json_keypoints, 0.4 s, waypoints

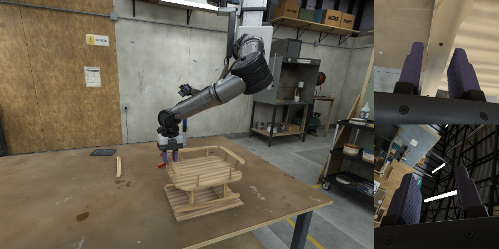R 385 -59 435, 0 100 0, -71 0 71, 42. L 362 505 197, 1 0 -100, -89 -45 -1, 31. Base. Camera 220 1163 519, 11 -96 -25, -99 -12 3
{"right": {"points": [385.7, -178.8, 435.1, 407.1, -58.8, 412.9, 363.4, -58.8, 456.5]}, "left": {"points": [361.3, 504.4, 316.9, 339.5, 493.1, 196.6, 385.4, 516.3, 197.2]}, "base": [0.0, 0.0, 0.000]}

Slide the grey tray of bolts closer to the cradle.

{"left": {"points": [361.0, 503.9, 321.4, 335.5, 490.9, 201.1, 388.8, 517.9, 201.7]}}
